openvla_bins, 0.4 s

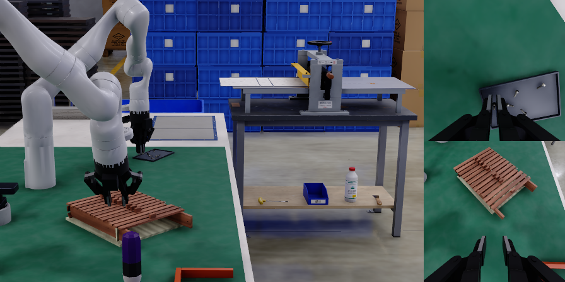R -224 131 1517, -1 72 70, 100 0 2, 28. L -273 25 2474, 0 97 24, 68 -18 71, 6. Camera 669, 0 -97 -24

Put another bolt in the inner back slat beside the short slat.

128 128 128 128 128 128 84 128 122 126 128 128 128 16
